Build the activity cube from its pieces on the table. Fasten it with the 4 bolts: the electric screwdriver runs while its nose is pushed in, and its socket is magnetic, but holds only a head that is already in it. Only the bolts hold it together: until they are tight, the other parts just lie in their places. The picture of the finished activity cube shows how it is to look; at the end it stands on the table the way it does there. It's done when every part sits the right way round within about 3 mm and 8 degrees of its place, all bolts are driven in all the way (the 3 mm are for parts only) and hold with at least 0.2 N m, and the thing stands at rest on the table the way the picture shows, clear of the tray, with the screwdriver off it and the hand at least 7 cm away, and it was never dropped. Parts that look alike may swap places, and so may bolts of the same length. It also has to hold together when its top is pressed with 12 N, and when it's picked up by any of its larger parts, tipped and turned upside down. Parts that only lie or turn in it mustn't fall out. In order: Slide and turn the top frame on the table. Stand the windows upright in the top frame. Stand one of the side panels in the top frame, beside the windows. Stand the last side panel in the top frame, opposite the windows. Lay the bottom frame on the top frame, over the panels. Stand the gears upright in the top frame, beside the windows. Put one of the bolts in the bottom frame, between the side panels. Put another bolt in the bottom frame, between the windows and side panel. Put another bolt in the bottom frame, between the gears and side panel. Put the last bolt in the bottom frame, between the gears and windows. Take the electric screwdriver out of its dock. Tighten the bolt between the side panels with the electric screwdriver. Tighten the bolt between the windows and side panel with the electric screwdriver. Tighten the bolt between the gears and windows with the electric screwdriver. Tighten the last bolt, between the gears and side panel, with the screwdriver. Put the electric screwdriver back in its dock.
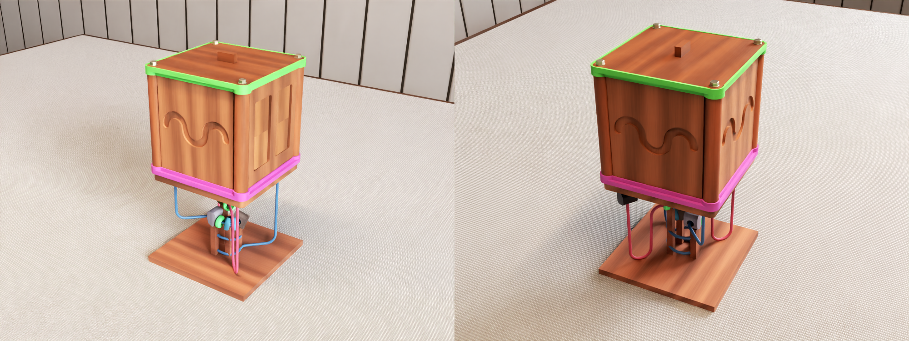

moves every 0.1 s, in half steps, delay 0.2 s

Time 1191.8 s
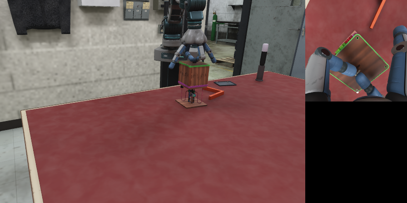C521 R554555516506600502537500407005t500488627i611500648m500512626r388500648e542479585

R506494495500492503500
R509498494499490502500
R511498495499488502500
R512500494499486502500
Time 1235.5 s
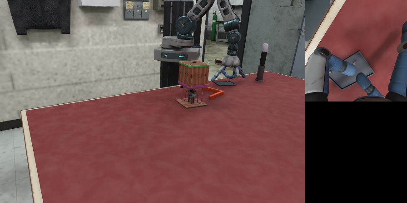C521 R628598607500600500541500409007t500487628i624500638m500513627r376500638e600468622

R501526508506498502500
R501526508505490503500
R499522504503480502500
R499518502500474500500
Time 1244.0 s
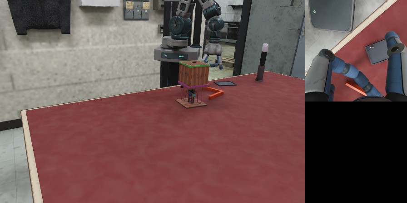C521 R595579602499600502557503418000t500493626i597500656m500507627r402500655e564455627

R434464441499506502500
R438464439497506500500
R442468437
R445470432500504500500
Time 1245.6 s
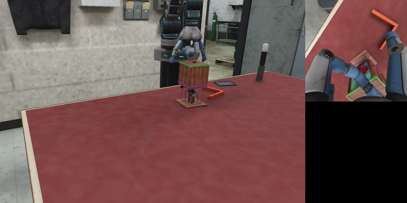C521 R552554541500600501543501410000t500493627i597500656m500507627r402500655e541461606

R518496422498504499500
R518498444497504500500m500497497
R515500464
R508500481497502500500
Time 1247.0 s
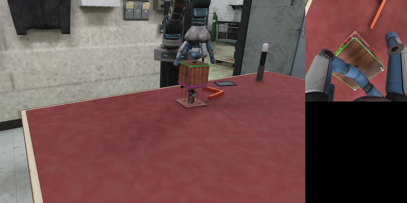C521 R556553517500600500537500407000t500493627i597500656m500507627r402500655e546476588

R500510500
R500510500
hold
R500502500
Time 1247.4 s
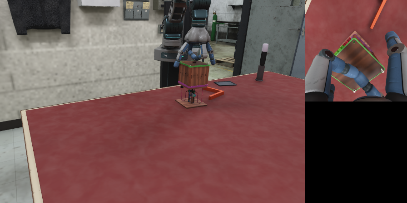C521 R556554517500600500537500407000t500493627i597500656m500507627r402500655e546476587

hold
hold
hold
hold
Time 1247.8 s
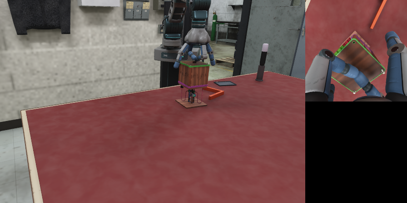C521 R556555517500600500537500407000t500493627i597500656m500507627r402500655e546476587

hold
Rt500501499m500498498
Rm500499500
Rt500499500m500501500
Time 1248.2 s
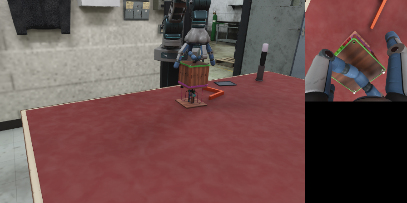C521 R556555517500600500537500407000t500493627i597500656m500507627r402500655e546476587

Rt500496500m500504500
Rt500494500m500506500
Rt500493501i513500493m500507501r488500494
Ri515500491r485500491
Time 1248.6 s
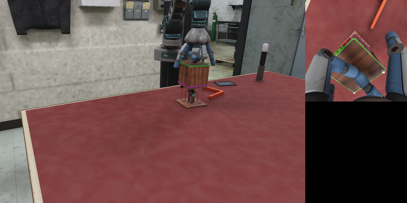C521 R556555517500600500537500407000t500491626i597500656m500509627r402500655e546476587

Ri515500491r482500489
Ri514500490r485500489
R497502500i512500490r489500492
R496502499501500496500i509500492r494500494
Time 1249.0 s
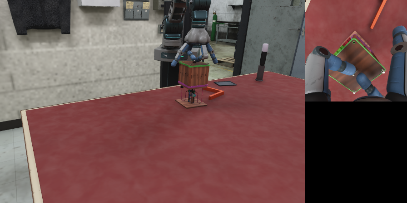C521 R556555517500600500537500407010t500485627i613500647m500514628r385500646e546476587

R492502497503500492500
R491504496504500491500i503500498r498500498
R492506497504500491500
R494506498503500492500
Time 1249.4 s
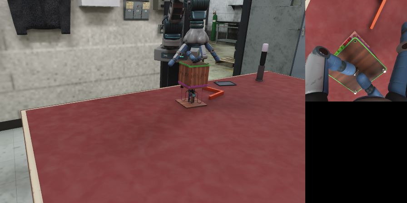C521 R555555517503600501537500407010t500485627i623500639m500515628r377500639e544477587

R496504499
hold
R502502501
hold
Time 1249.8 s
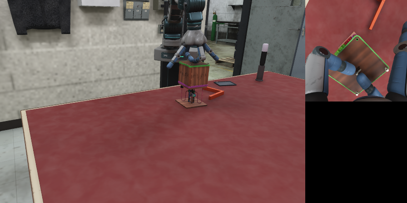C521 R554557516508600503537500407010t500485627i624500638m500515628r376500639e541479585

hold
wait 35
R500500500503500500500
R502500501506500499500
R502500501504500498500
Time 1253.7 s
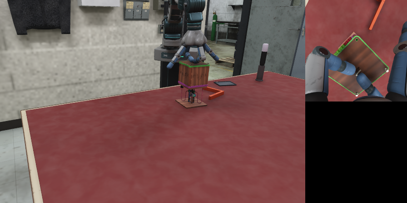C521 R555557517508600503537500407010t500485627i624500638m500515628r376500639e541479585

hold
hold
hold
hold
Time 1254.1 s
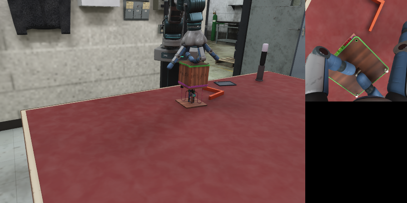C521 R555557517509599505537502407010t500485627i624500638m500515628r376500639e540481583

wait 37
R500500500502500501500
R500502500502500504500
R501502498503500507500
hold
hold
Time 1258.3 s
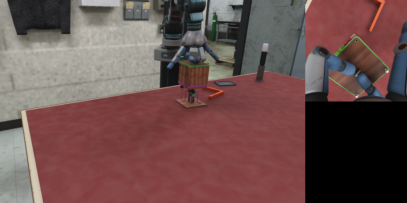C521 R555557517508599506537503407010t500485627i624500638m500514627r376500639e541482583

hold
hold
hold
hold
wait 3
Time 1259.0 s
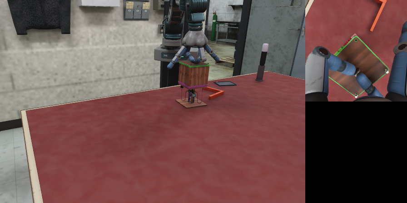C521 R555557517506600507537504407010t500485627i624500638m500514627r376500639e542482582

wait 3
Rt500503500m500498500
Rt500501499i499500501m500498499r501500501
Rt500501499i496500503r503500503
Rt500501499i495500504m500498499r504500504
Ri495500505r504500504
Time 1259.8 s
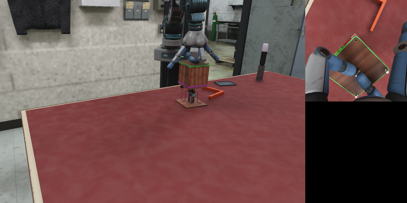C521 R555557517506600507537504407007t500487627i624500639m500513627r377500639e542482582

Ri494500505r503500503
Ri493500505
Ri497500502r502500501
Ri497500502
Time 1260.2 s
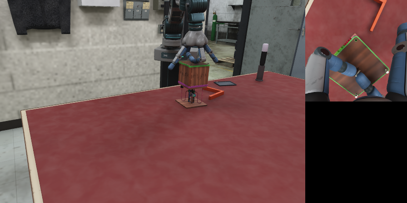C521 R555557517506600507537504407005t500487626i617500644m500512626r381500643e542482582

Ri498500502r502500501
Rr505500504
Rr505500504
Ri503500498
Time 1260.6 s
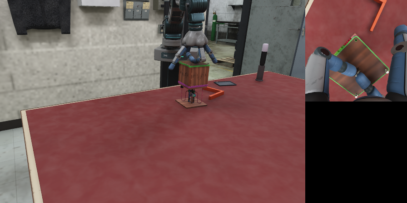C521 R555557517506600507537504407005t500487626i613500647m500512626r384500644e542482582

Ri505500496
hold
hold
hold
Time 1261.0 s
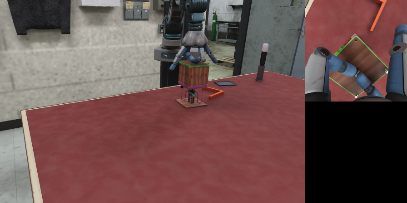C521 R555557517506600507537504407005t500487626i615500646m500512626r388500648e542482582

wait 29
R499498502
R499496502
R500496500
hold
R500498500
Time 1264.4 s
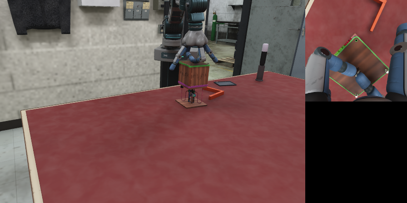C521 R555557517506600507537504407005t500487626i617500644m500512626r388500648e542482583

hold
hold
hold
hold
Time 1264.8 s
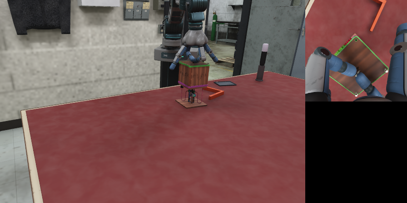C521 R555556517506600507537504407005t500487626i617500644m500512626r388500648e542482583

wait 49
R500496500
R500494500
R500494500500498500500
R500494500500496500500
R500494500500492500500
R497494500500490500500
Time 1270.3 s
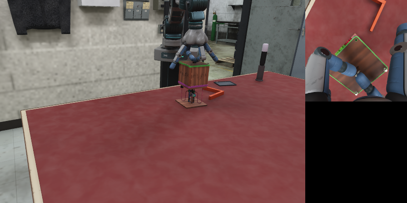C521 R555555517506600507538504407005t500487626i617500644m500512626r388500648e542482583

R497496500500486500500
R497498500498482499500
R497498500497480500500
R494498501499478502500
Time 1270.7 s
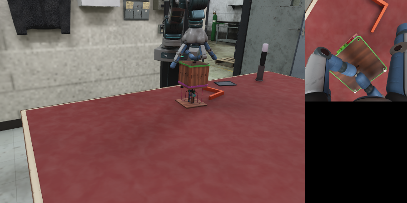C521 R554554517505600507545504411005t500487626i617500644m500512626r388500648e542482582

R497500500499478502500
R496500499499478502500
R497500500500478500500
R496500499498478499500
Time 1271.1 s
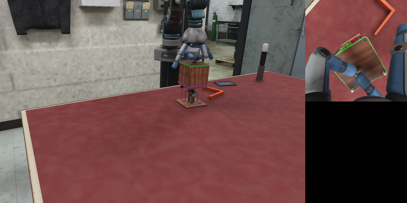C521 R554554517504600507558503419005t500487626i617500644m500512626r388500648e541482583

R496500499497478500500
R497498500499476502500
R497498500499476502500
R497500500500478500500
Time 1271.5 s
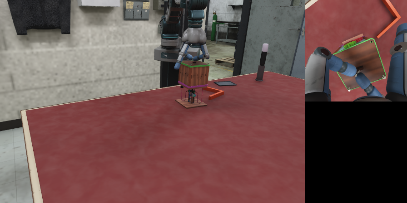C521 R553554517502600506571503430005t500487626i617500644m500512626r388500648e540482584

R494500501500478500500
R497500500499478502500
R498500499499478502500
R497500500499478502500
